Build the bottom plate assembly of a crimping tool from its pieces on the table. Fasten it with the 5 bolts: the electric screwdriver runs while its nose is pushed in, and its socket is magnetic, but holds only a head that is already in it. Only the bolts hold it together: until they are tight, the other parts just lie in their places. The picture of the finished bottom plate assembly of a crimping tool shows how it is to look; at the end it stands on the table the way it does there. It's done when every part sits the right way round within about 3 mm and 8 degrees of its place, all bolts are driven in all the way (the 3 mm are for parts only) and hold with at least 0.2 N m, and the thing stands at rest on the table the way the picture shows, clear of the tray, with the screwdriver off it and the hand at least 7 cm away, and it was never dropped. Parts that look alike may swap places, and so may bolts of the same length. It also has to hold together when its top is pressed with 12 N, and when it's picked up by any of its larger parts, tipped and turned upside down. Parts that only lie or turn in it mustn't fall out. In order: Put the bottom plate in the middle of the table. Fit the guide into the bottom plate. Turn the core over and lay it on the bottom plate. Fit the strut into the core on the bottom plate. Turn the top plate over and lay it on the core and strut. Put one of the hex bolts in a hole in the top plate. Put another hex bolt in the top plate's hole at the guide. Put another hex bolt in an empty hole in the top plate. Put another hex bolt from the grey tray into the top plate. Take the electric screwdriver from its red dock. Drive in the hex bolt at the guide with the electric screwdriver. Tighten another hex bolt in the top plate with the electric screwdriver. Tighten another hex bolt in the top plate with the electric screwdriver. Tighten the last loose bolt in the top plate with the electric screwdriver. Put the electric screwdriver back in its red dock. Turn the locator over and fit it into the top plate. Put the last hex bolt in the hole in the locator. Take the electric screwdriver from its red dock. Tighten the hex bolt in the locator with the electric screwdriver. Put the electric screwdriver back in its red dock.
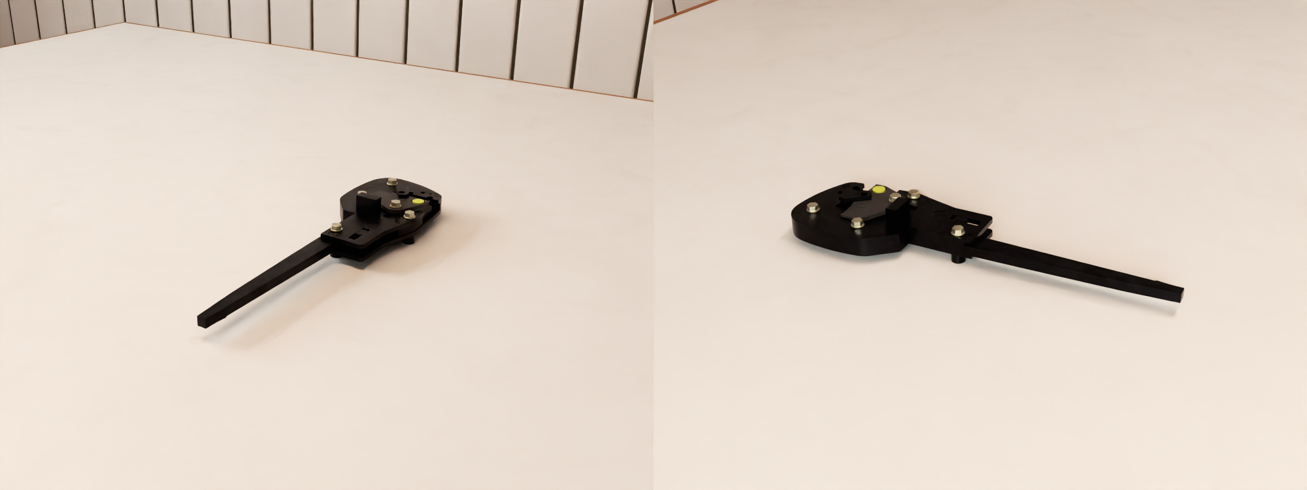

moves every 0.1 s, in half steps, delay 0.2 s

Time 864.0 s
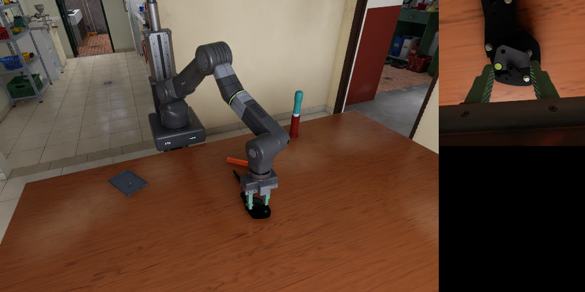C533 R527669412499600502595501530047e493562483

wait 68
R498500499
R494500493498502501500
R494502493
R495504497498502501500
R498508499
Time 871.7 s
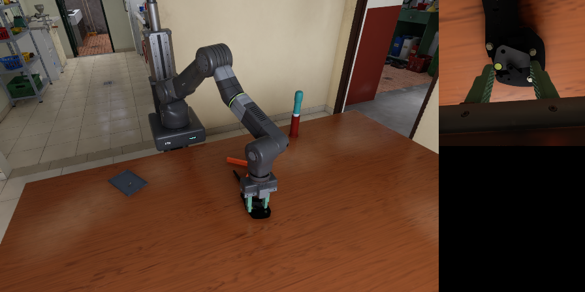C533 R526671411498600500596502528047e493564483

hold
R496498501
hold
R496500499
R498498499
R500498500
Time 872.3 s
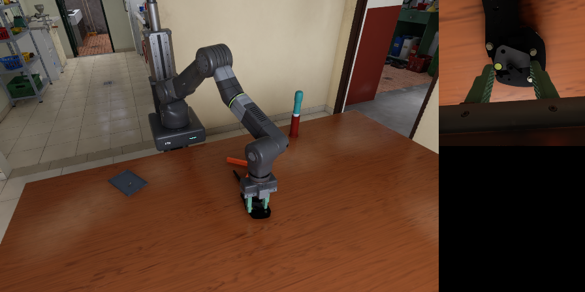C533 R526671410498600500596502528047e493564482

hold
hold
hold
R497500503
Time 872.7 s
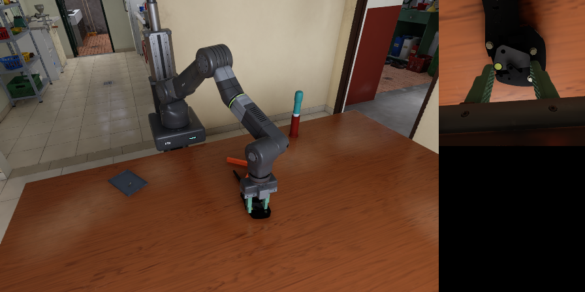C533 R526671410498600500596502528047e493564482

R497502503
R498502501
hold
hold
hold
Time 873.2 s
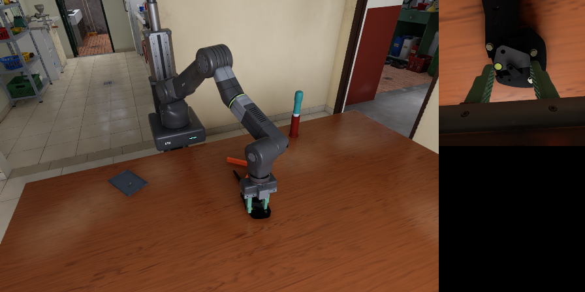C533 R526672410498600500596502528047e493564482

hold
hold
hold
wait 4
R498500501500500500515
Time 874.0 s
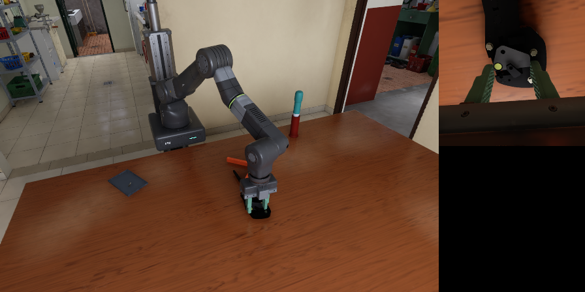C533 R526672410498600501596502528047e493565482

R498500501500500500510
hold
hold
hold
hold
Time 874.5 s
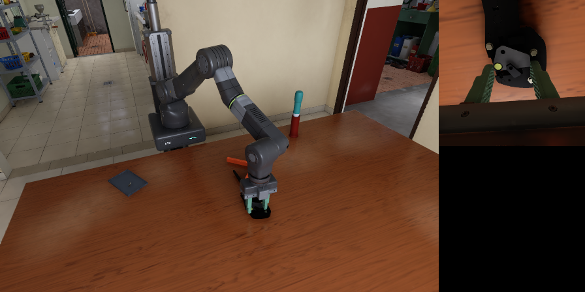C533 R526672410498600501596502528053e494565482

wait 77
R498494501
R498484501
R492476502500504500503
R479474506501514502500
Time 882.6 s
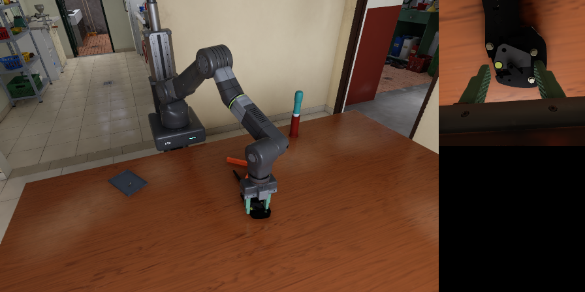C533 R526672410498600501596502528057e493565482

R465478510504524505500
R455486511506532507500
R451492512504536507497
R452494514504536507500
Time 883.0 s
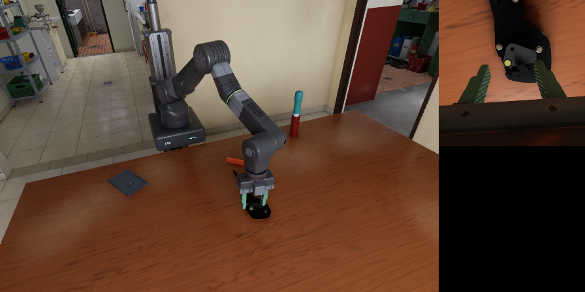C533 R522667411496600502598503518060e491561483

R452494516506536507500
R450496516504536507500
R451496518504534507497
R453496517505534509497
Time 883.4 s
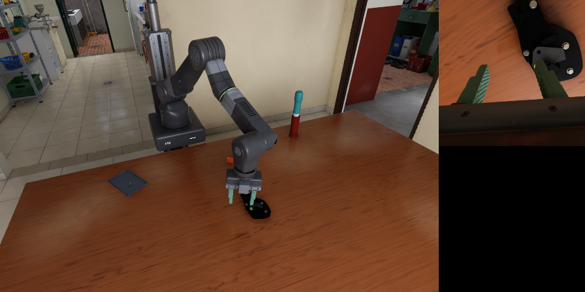C533 R511666414492599507599509490059e487558483

R451496518505536509497
R453496517505536509497
R452496516505536509497
R450496516505534509497
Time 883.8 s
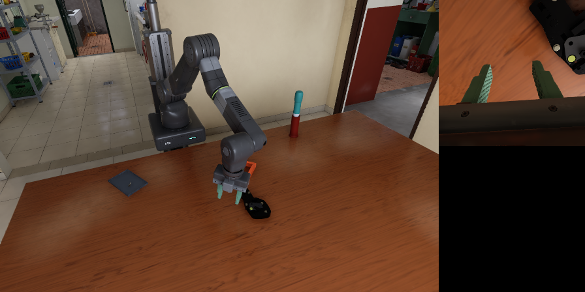C533 R502665417489599512593515468053e483555482

R451496518503534512497
R452494516503534512497
R452494516503534512497
R452496516503536512497
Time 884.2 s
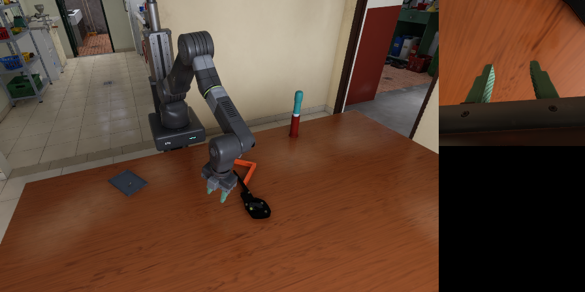C533 R490664421485597519578523441047e478553482

R453496517503536512497
R453496517503534512497
R452496516503534512497
R452498516503534512497
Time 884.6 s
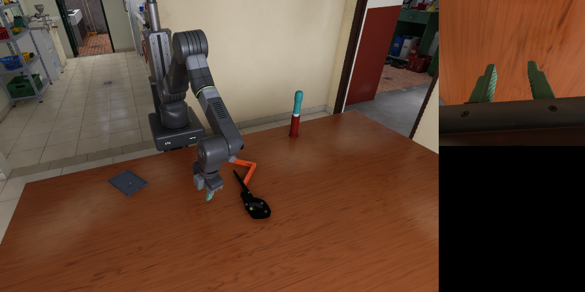C533 R480664424483595526556531424041e474551481

R452496516504534513497
R454496515504534513497
R454496515504532513497
R452496516504532513497
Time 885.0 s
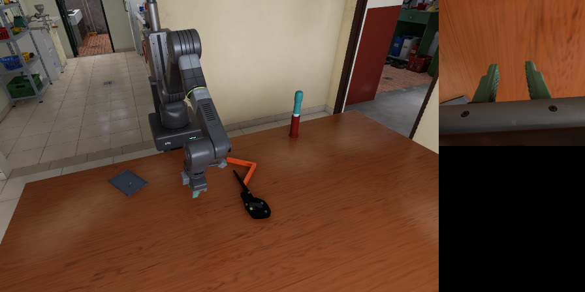C533 R470663427482593533531537413035e469550479

R453498517504534515497
R453498517504534515497
R455498517502532516497
R455498519502532516496
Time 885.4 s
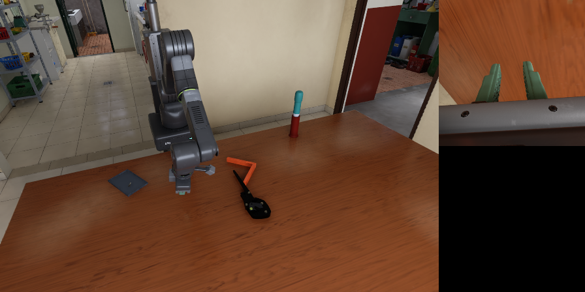C533 R459663430482590541503542409029e464550477

R455498519502532516500
R455498517505532517500
R455498517505532517496
R455498517503532518500
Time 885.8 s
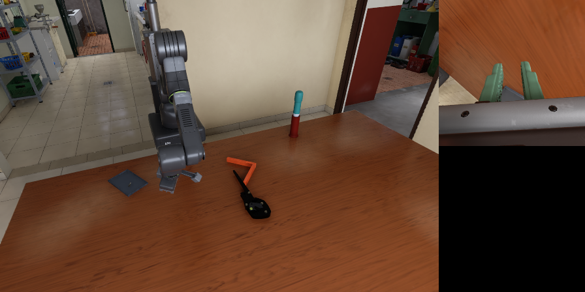C533 R449663434482587547476542413023e459550476

R453496517503532518500
R452498516505532517500
R452500516505532517500
R453500517505530519500
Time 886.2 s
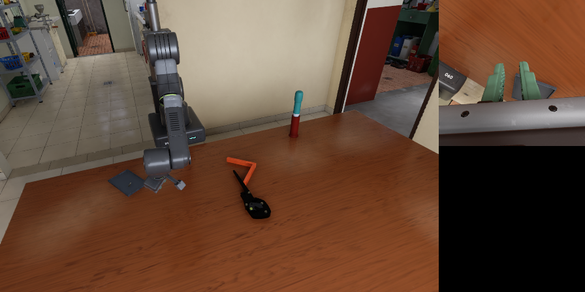C533 R439662437483583554449539423019e453551474

R453500517504530520497
R451502518504530520500
R451504518505530519500
R453506517506530521500
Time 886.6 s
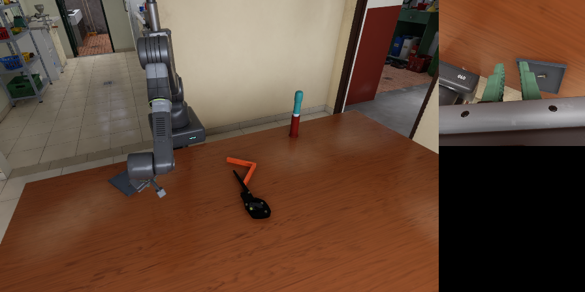C533 R430663440485579560430534438019e446553472

R455508517506530521500
R457508516506530521500
R457510518506528521500
R455510519506528521500
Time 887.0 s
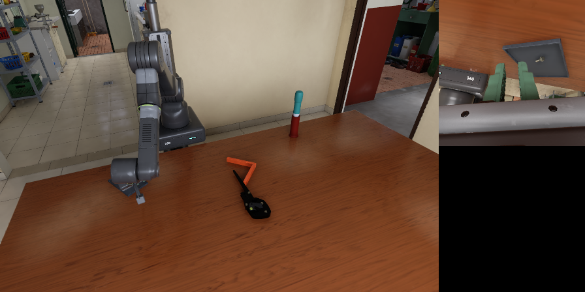C533 R418664444488573567411522460016e439556469

R455510519506528521503
R459512516505526519500
R470512511504520515500
R483516507503510510497
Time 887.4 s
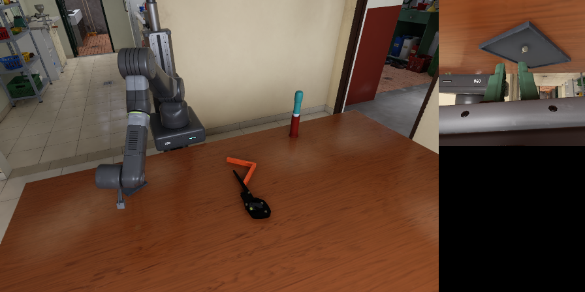C533 R407667447492568572402508482016e432560466

R495516505501504504500
R499508504
hold
hold
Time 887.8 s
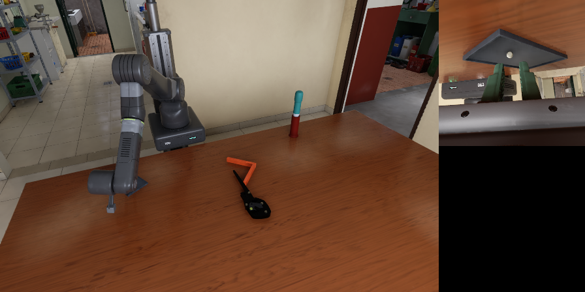C533 R403671449494566575400501492019e428564464

hold
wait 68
R502498501500504500500
R502498501500510500500
R503496503500520500500
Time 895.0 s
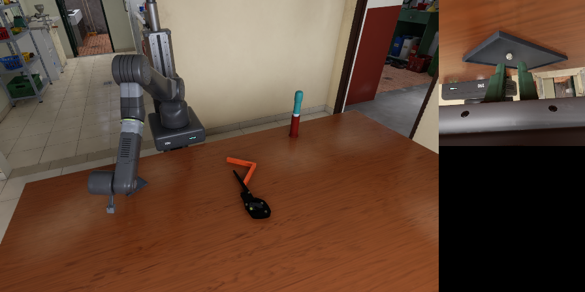C533 R403671449495566575400501492015e428564464

R504496505501526498500
R504496507501532498500
R507498509501536498500
R506496507501536498500
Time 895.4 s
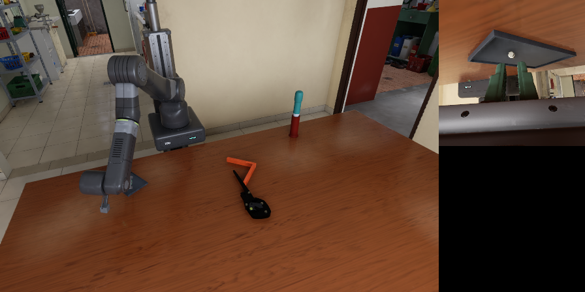C533 R403670449508566575400501509015e425565464

R505496505501536498500
R504496505501538498500
R504496505501538498500
R503496503501536498500
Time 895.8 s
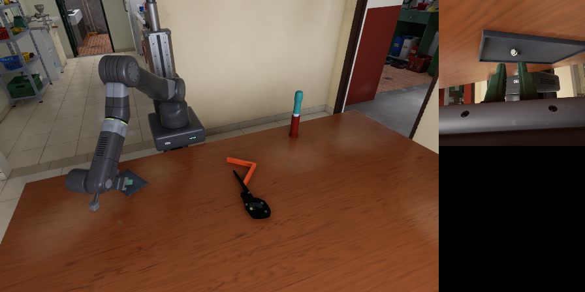C533 R404670450529564571407503536015e418565466

R505496503501536498500
R505496503502536499500
R503496503502536499500
R503496503501538498500
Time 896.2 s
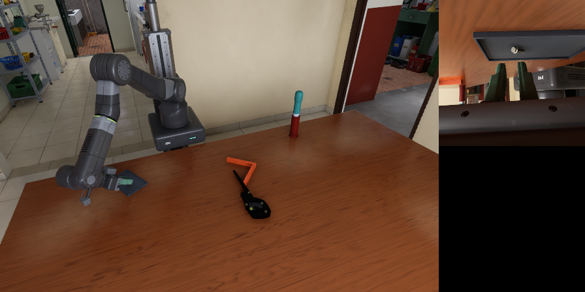C533 R405670451549563561421503561015e410563468

R503498503501538498500
R502498501501536498500
R502496499499536498500
R502494501499536498500
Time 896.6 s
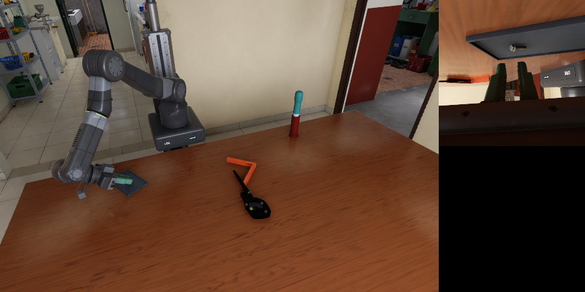C533 R405669451565561545441503581015e403561472

R502494501501536498500
R500498500501538498500
R498498501501538498500
R499496502501536498500
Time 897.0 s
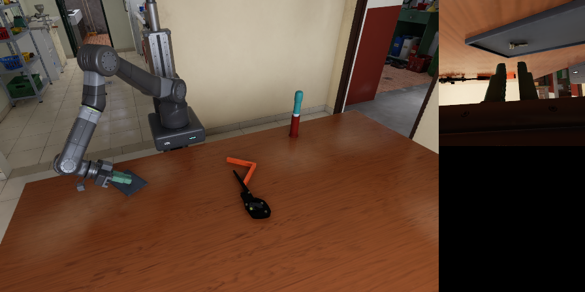C533 R405669451576560526466503594015e398558477

R500496500502536499500
R500496500502536499500
R498496501499536498500
R496496501499536498500
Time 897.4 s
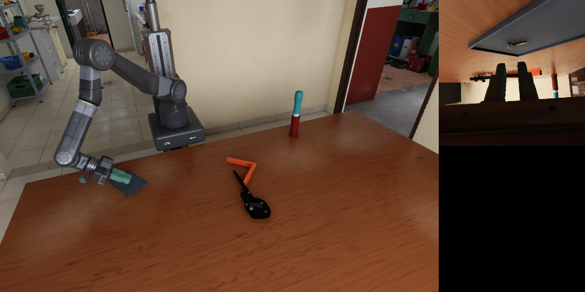C533 R405668450581559504494501600015e393554482

R496496501501536498500
R498500501501534498500
R498504501502528499500
R498508501500516500500
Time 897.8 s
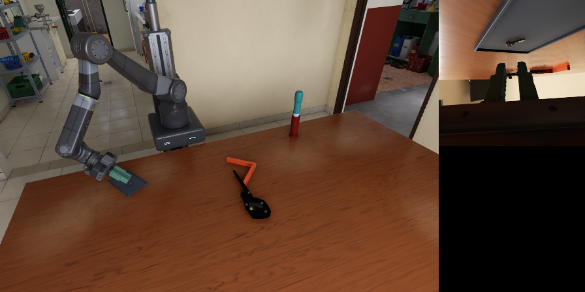C533 R404668451580557482521500598015e390550488

R501512502500508500500
hold
hold
hold
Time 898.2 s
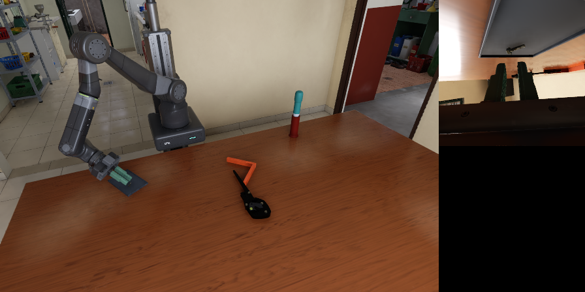C533 R404670451578557474532499595015e388550490

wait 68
R501500502500498500500
R501500502498494501500
R502498501498486501500
R505496503499478502500
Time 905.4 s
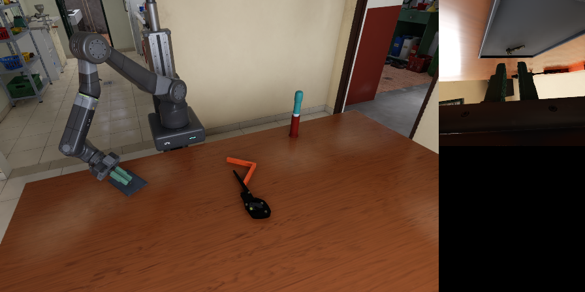C533 R404670451578557474532499595015e388550489

R505498503499472502500
R505498505499468502500
R505498503499466502500
R505496503499464502500
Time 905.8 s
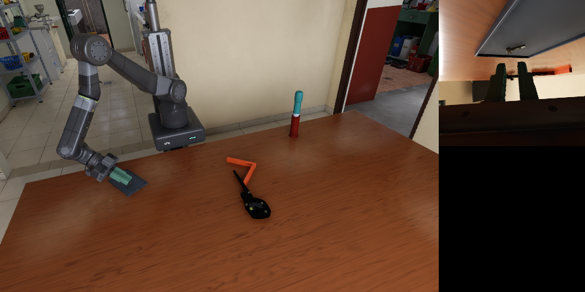C533 R404670451580558486517501599015e389552487

R504498505499464502500
R504498505498464501500
R504498505498466501500
R503496503499466502500
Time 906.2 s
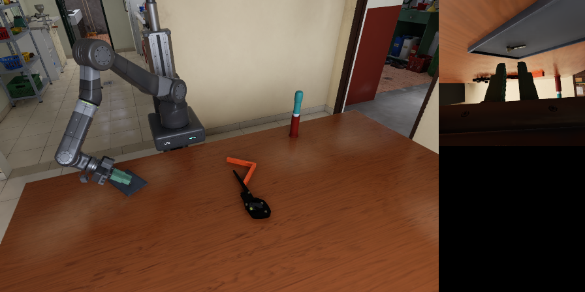C533 R405670451580559507490502599015e393555482

R501496504499464502500
R501498504499464502500
R501498504499464502500
R501498504499464502500
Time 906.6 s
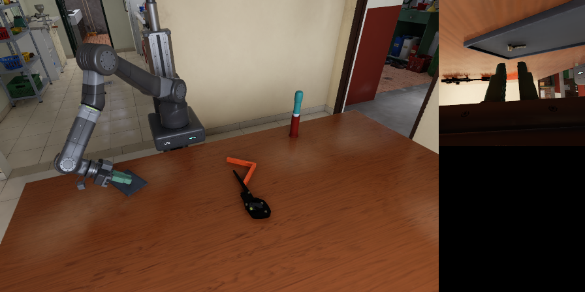C533 R405669452575560528463503593015e397558477

R501498502499466502500
R499498502499466502500
R499498502499464502500
R501498502499464502500
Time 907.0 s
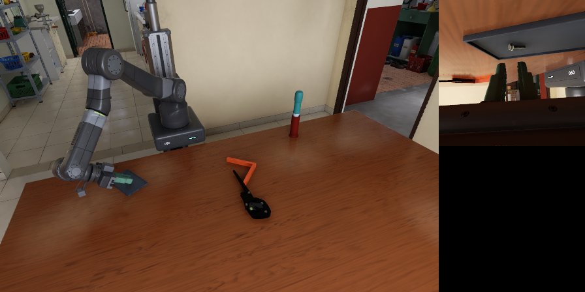C533 R405669452564562546440503580015e403560473

R501498502499464502500
R499496502499464502500
R496496501498464501500
R496496501498466501500
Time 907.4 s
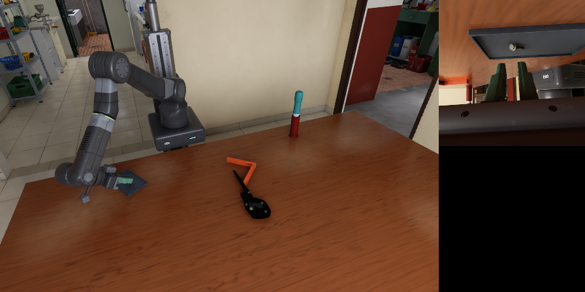C533 R405669452548563561420503560015e410562469

R496498501497466503500
R496498501497464503500
R498498501499464502500
R498498499499464502500
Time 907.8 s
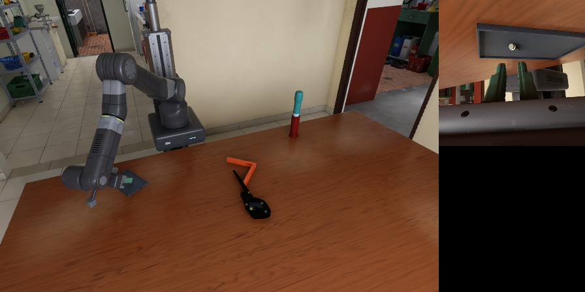C533 R404669451529565570407503537015e416563467

R498498499499466502500
R498500499499472502500
R498506501499480502500
R500512500499488502500
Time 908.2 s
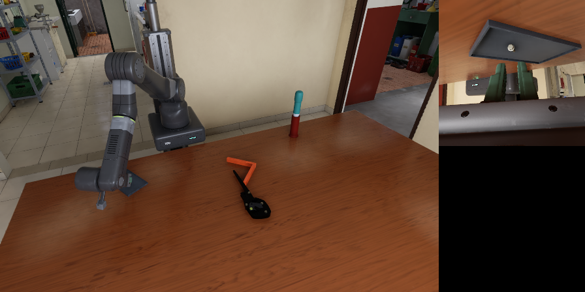C533 R403668451509566575401502510015e423562466

R501510502
R501504502500498500500
hold
hold
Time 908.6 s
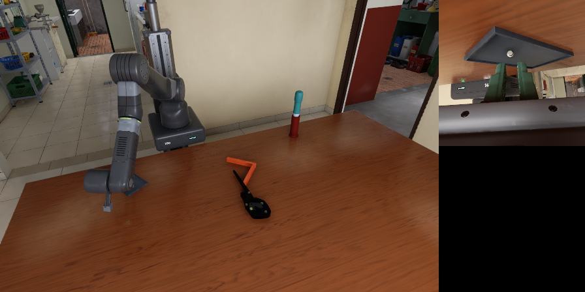C533 R403670450500566575400500500015e426563465

hold
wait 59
R502500506500502500500
R500504508
R501506510498502501500
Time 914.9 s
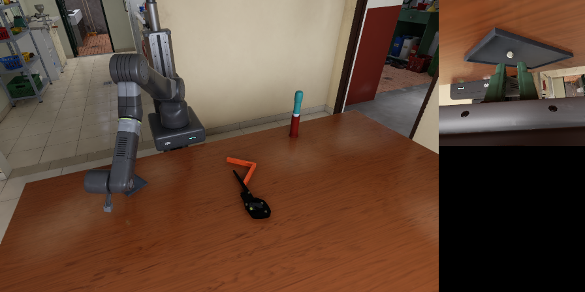C533 R403671450500566575400501499015e426563465

R501508510498502501500
R502506508500502500500
R501506504
R501506502
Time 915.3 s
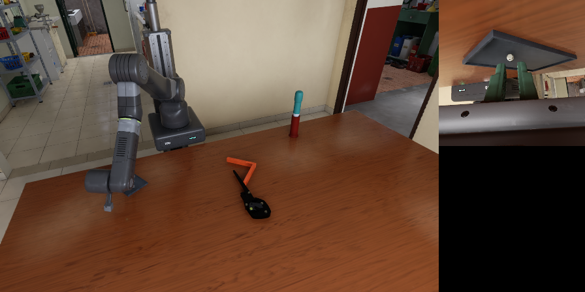C533 R403672452501567575400500501015e426563465

R501506502
R501504502
R501504502
R501504502
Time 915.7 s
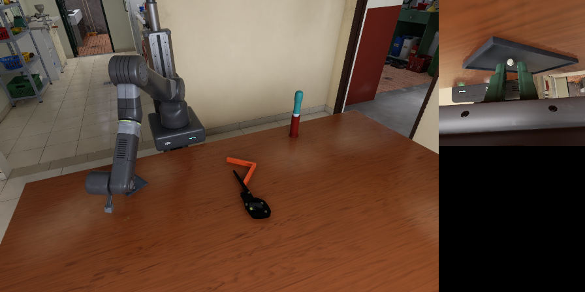C533 R403674452502566575400501502015e426565464

hold
R501502502
R501502502
R501502502
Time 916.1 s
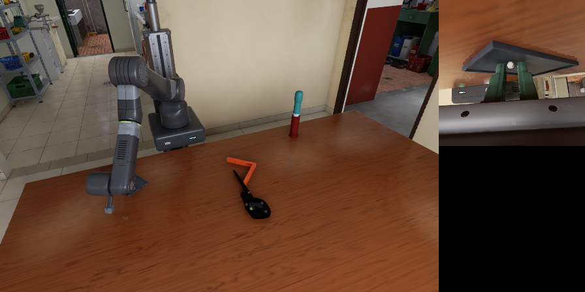C533 R403675452501566575400501502015e425565464

R501498502
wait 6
R501500504
R503500503500500500485
hold
R501500502
hold
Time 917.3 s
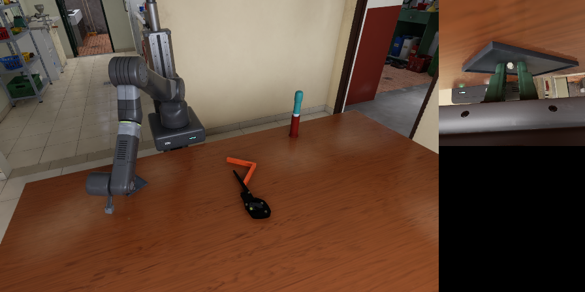C533 R403675452501566575400501502015e425565464

hold
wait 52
R501494502
R501484502
R516470498494502502500
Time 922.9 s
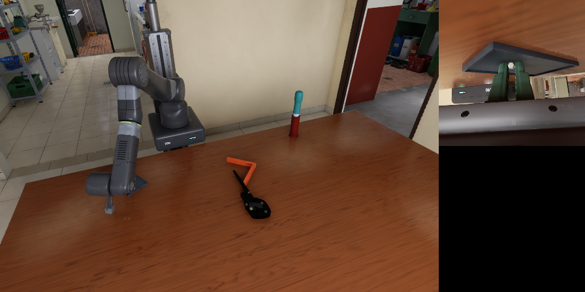C533 R403675452502566575400501502008e425566464

R539462491486504502500
R564460484478506504500
R583464479473508506500
R592470478471508506500
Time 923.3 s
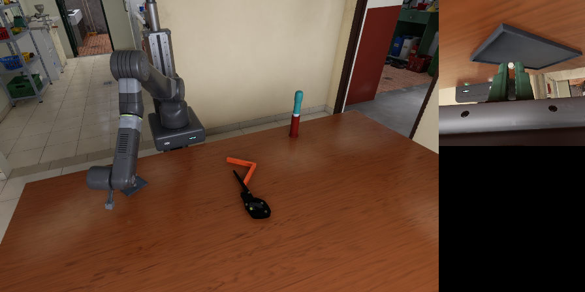C533 R407670451502570571400500503008e428559467

R593474478468510505500
R594482473468510505500
R595492469466510505500
R595498469466510505500
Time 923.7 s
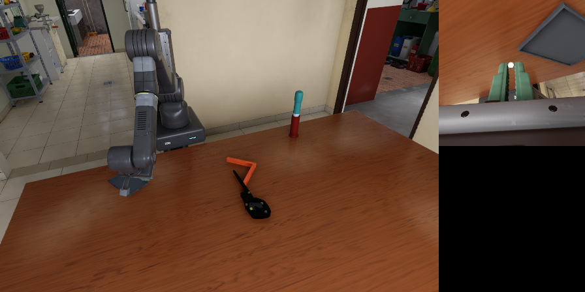C533 R426663446502584554401496509008e440546477

R598498472466510505500
R601498474466510505500
R598498472466510505500
R596498473466510505500
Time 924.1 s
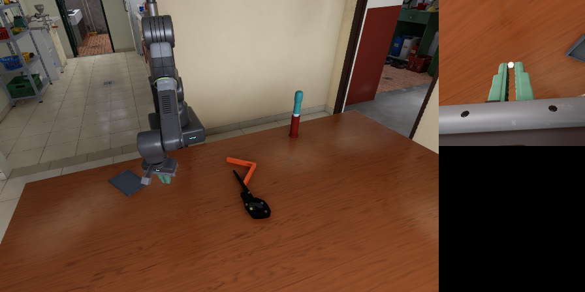C533 R447662439500595531402495518008e451539485

R596496473466510505500
R594496471466510505500
R591498470466508505500
R591498470466508505500
